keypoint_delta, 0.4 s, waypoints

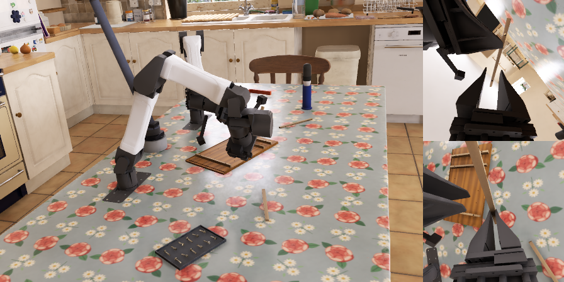R 87 514 1230, 15 78 61, 89 16 -42, 9. L 65 474 1271, 89 15 -43, 27 58 77, 28. Camera 1389, -3 38 92, 100 7 0

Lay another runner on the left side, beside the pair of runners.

R500500500504501498496499501 L508505496498496496502504505
